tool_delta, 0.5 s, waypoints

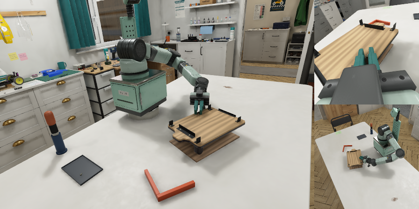R 163 414 811, -26 23 -94, -96 0 26, 13. Camera 517, -3 41 91, 100 8 0

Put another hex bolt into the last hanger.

R499500500500500500487
